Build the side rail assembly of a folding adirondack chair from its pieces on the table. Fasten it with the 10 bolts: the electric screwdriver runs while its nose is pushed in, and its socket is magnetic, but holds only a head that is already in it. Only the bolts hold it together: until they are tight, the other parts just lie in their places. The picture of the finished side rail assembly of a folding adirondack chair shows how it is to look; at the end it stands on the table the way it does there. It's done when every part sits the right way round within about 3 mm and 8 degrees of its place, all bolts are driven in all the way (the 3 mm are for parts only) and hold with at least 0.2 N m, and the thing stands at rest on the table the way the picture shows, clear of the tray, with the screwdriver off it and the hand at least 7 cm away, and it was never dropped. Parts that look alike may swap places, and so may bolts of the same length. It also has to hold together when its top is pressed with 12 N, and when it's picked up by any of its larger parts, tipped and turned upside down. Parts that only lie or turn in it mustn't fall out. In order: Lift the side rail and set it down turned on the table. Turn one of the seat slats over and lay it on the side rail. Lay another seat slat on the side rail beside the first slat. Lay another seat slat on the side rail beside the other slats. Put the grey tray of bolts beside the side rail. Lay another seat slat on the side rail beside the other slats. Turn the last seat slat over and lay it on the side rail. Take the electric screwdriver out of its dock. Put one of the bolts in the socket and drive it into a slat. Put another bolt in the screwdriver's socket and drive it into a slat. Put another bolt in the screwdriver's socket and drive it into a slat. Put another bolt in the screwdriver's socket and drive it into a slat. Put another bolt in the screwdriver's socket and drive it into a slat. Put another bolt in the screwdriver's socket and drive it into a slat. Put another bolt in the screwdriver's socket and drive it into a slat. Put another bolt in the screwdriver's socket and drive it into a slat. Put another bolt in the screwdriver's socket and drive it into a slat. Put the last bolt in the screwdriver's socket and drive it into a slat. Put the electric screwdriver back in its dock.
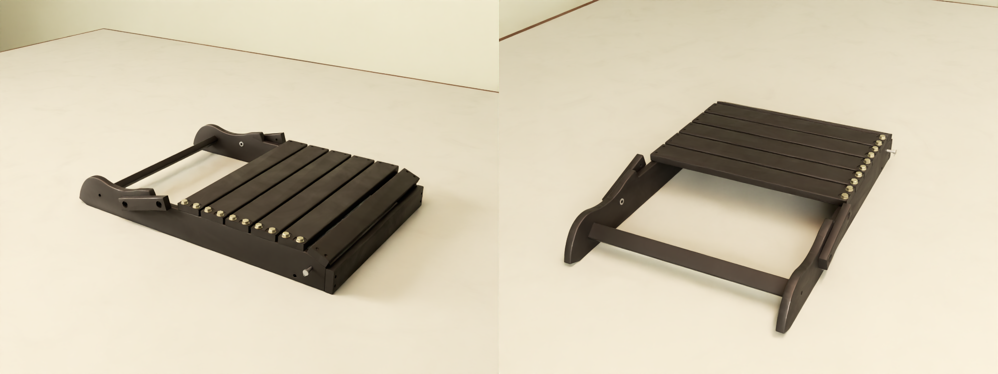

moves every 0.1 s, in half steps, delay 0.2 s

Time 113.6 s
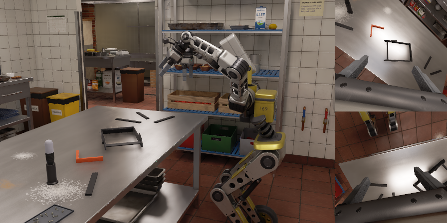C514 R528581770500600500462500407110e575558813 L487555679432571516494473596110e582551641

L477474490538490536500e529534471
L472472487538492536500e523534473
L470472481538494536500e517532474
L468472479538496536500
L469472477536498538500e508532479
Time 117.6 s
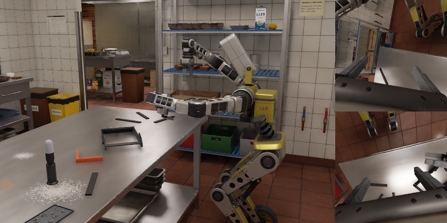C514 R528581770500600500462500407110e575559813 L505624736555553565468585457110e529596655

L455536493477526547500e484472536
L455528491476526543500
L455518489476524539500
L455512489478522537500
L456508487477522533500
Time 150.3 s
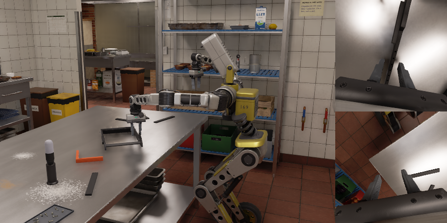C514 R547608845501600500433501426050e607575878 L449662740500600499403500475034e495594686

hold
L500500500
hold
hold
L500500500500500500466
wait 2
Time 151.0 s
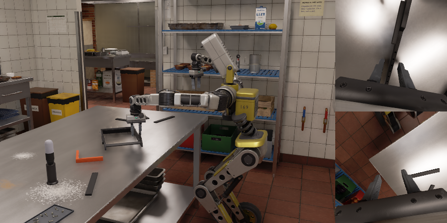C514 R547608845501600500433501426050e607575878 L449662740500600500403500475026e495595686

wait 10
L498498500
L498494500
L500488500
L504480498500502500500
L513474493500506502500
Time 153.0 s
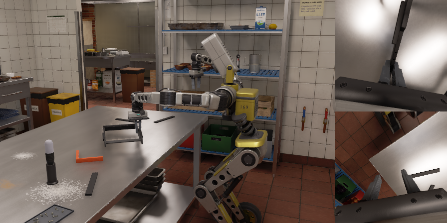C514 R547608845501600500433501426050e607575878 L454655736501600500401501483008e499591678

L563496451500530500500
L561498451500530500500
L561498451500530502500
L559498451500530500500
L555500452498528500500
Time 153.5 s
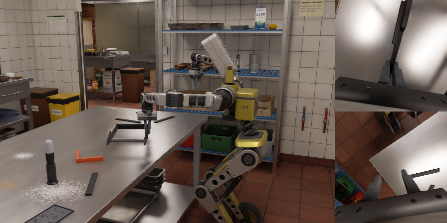C514 R547608845501600500433501426050e608575878 L470654723500600500400500510008e508592660

L550504456498526500500
L542510461500522502500
L533514468500516502500
L522518478500510500500
L511520487500506500500
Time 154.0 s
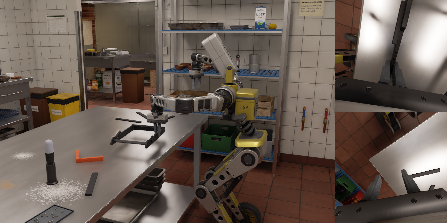C514 R547608845501600500433501426050e608575878 L483656712500600500406500533008e519596648

L506518495
L502516498
L498510500
L498506500
hold
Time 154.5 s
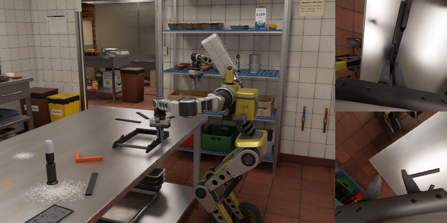C514 R547608845501600500433501426050e608575878 L486661709501600499407501537008e520598647

L500500500
hold
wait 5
L500500500500502500526
hold
L502502500500500500500
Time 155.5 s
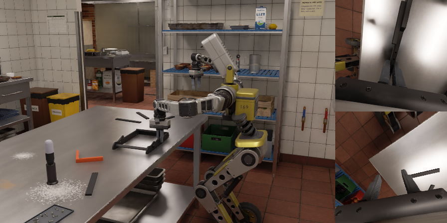C514 R547608845501600500433501426050e607575878 L485662709500600499407500537008e520598647

hold
hold
hold
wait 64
R500500500500500500506
R500502504500502500500 L500494500
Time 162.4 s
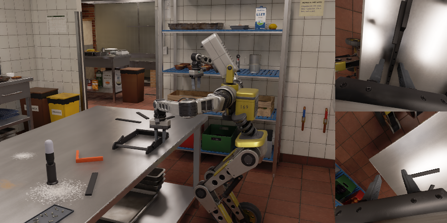C514 R547608845501600500433501426050e608575878 L486662709500600499407500537034e521598647

R503504512500504500500 L500488500
R507508525500510500500 L500474502
R510512539500516500500 L500460502500502500500
R516520557500522500500 L502446504500510500500e502482500
R520524570500526500500 L507434507500520500517
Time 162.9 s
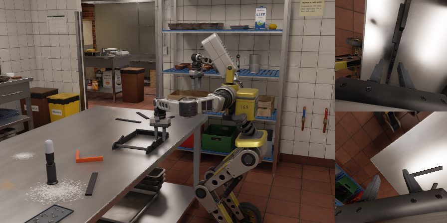C514 R548610850501600500428501431056e610577879 L486656709500600499407500538034e521597647

R523528582500532500500 L510422515500534500500
R523532588500536500500 L512414519500546500500
R524534592500538500500 L519410524500560500500
R526532596502538500500 L525410527500572500500
R526534596502536500500 L527412527498578498500e486462522
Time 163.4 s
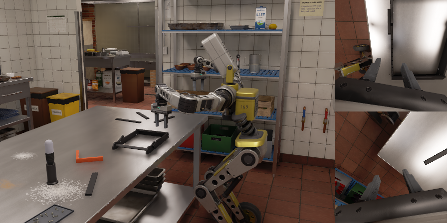C514 R554618871500600499411500455056e621588881 L489636713500600500426500568051e519591649

R526534596502536500500e528526497 L527414527498580498500
R526534596500538500500 L523420526500572500500
R526530594500538502500 L520430522500562500500
R528532594502536500500 L516448516500548498500
R528532596502536500500 L511462513500536498500
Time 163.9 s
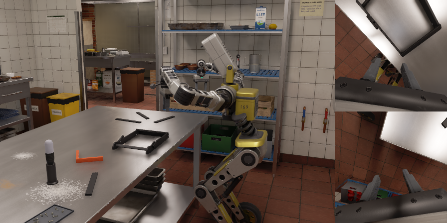C514 R562627897500600499401500488056e628596880 L495614720499600500485500599051e516581655

R526532596502536500500 L505478508500522500500
R524532594502536500500 L502490504500510500500
R519528584502532502500
R516524571502528502500
R512518553502522500500 L500500500500500500500
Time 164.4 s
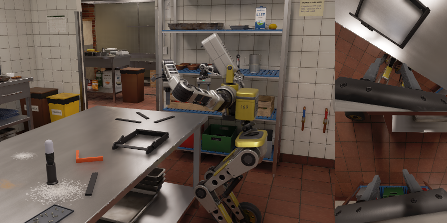C514 R569635921500600499402501520056e626596880 L497608722500600500503500600051e515579657

R508514539502516500500
R503508524
R501504512500504500500
hold
hold
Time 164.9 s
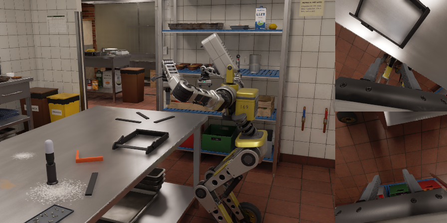C514 R572639930500600499405500533056e623595881 L497608722500600500504500600051e515579657

hold
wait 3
B500500503
R490500497 L503500494500498500500 B500500510
R471500495500496500500 L506500483500496500500 B500500522
R451498489500492500500e468478501 L509500471500492500500 B500500534
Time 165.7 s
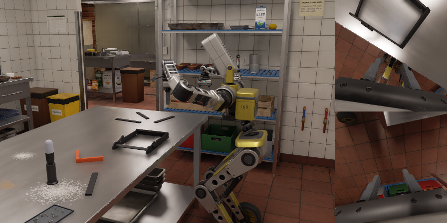C514 R571639930500600499405500532056e621595881 L497608721500600499503501600051e516579656

R440498484500490500500 L510500465500490500500 B500500545
R440498482502490502500 L514500464500490500500 B500500555
R444502480500490500500 L517502468500490500500 B500500563
R450500479500490500500 L517500472500492500500 B500500569
R460500480500492500500 L514500478500494500500 B500500574
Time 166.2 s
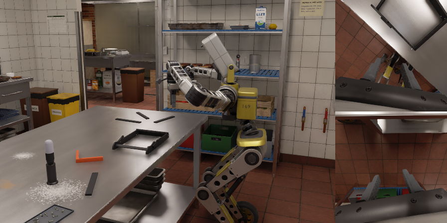C514 R530639919500600500401500510056e588590882 L507608698500600499480501598051e540583638

R470500483500494500500 L512500483500494500500 B500500578
R476500484500496502500 L511500487 B500500580
R485500488 L507500491500496500500 B500500580
L504500498 B500500577
R502500504 L498500502500500500500 B500500573
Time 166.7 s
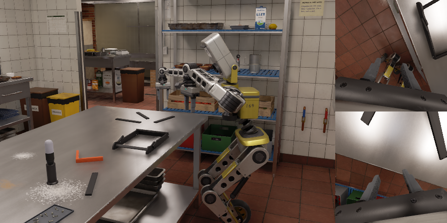C514 R479639886500600500403500476056e545589870 L530608671500600500449500586051e579586624

R511500513500502500500 L493500507500504500500 B500500567
R518498520500504500500 L487500509500504498500 B500500560
R521500530500506500500 L481498512500506498500 B500500551
R524500538500508500500 L477500512500508500500 B500500541
R529500543500508500500 L473500513500508500500 B500500530
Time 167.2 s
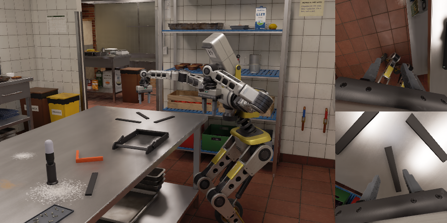C514 R451638854500600500411500454056e522590856 L551608657500600500430500571051e607584623

R533500549500508500500 L469500515500508500500 B500500519
R536502554500510500500 L466500518500510500500
R534500553500510500500 L466500518500510500500
R529500541500508500500 L473500515500508500500
R517500524500504500500 L485500508
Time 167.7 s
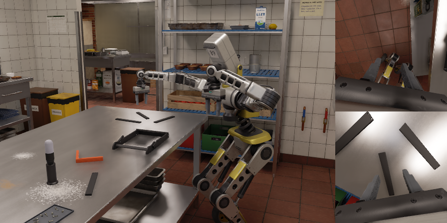C514 R451639855500600500411500454056e524593859 L551608657501600500430501571051e607580624

R509500509 L494500503500502502500
hold
R502500502500502500500 L498500500
hold
hold
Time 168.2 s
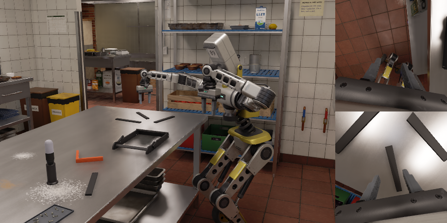C514 R455638860500600500410500457056e526595861 L548608659500600500432500574051e605580625

hold
hold
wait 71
R500500500500500500486
R498506502
R496514504
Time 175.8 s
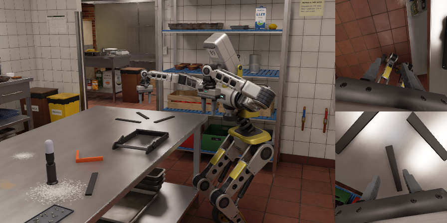C514 R455639860500600500409500458042e526595861 L547608659500600500432500574051e605580625

R491532509
R485550514
R484564518500498500500
R484574518
R487570513
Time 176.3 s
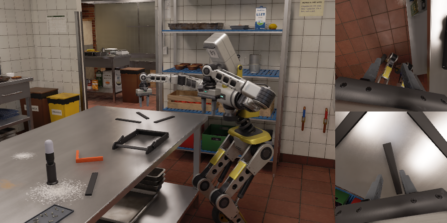C514 R452649863500600500410500457042e524596860 L547608659500600500432500574051e605580625

R491558509
R494540505
R498528502
R500516502
R500510500
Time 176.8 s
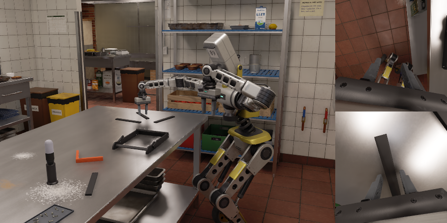C514 R450662865500600500410500457042e521598858 L547608659500600500432500574051e605580625

hold
hold
hold
hold
hold
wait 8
